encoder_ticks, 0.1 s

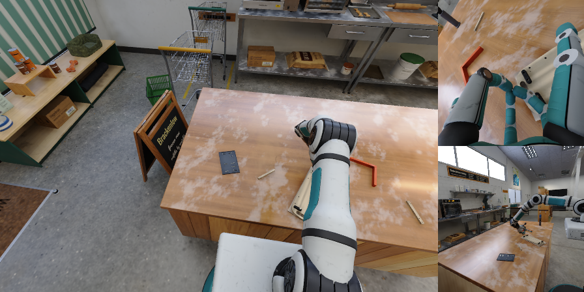R joints 10 72 64 -50 73 -43, 614 -283 67, -37 -68 -64, 31 56 -77, 4, tips 0 -9 131, 103 -33 137, 7 8 132, -7 7 132, -103 -34 136. Torso joints 720. Base. Camera 19 197 900, 61 9 -78, 15 -99 0
2161,2872,2778,1482,2875,1558,4,0,-9,131,103,-33,137,7,8,132,-7,7,132,-103,-34,136,720,0,0,2048

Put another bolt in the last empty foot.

2166,2855,2822,1472,2855,1579,2,0,-9,131,103,-33,137,5,8,131,-6,7,131,-104,-34,137,720,0,0,2048
